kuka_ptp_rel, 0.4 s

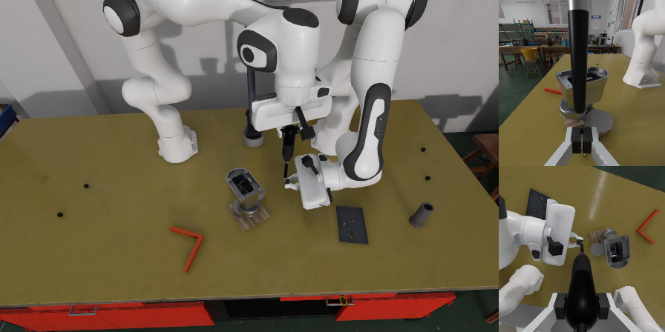R joints 8 5 45 102 -4 75 39, 423 94 414, 0 0 -100, 26 -97 1, 33. L joints 1 9 10 151 97 77 20, 422 104 188, 0 -99 -15, -100 0 0, 2. Camera 969 -6 884, -67 -2 -74, 2 100 -4

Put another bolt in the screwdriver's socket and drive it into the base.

R: PTP_REL {A1 0.03, A2 -0.17, A3 -0.09, A4 2.11, A5 0.09, A6 -2.00, A7 0.05}
R: GRIP(22.7)
L: GRIP(0.5)
